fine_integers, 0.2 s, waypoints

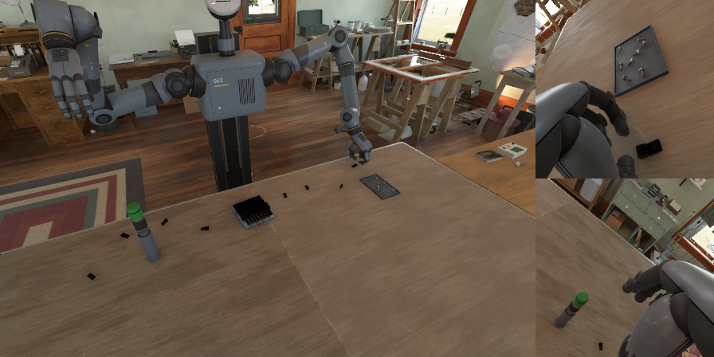R 375 -475 467, 0 0 -100, 100 0 0, 96, tips 17 -13 122, 29 106 123, 6 107 125, -18 107 121. L 370 508 21, -1 -1 -100, -95 -31 1, 11, tips 17 -27 107, 26 -65 109, 6 -44 75, -13 -40 67. Base. Camera 1181 -288 722, -74 30 -60, 38 92 -2
37513,-47542,46733,-22254,-22164,72,9600,1684,-1265,12195,2906,10600,12348,560,10692,12459,-1797,10682,12107,37018,50837,2149,25378,-18344,10,1059,1712,-2711,10722,2559,-6470,10858,560,-4369,7490,-1312,-4040,6664,0,0,0

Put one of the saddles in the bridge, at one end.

37524,-47556,46724,-22253,-22163,71,9600,1683,-1259,12197,2905,10594,12350,560,10686,12460,-1797,10676,12109,37036,50439,1739,25373,-18358,-2,1071,1718,-2699,10725,2564,-6499,10850,560,-4371,7501,-1318,-4039,6675,12,0,3
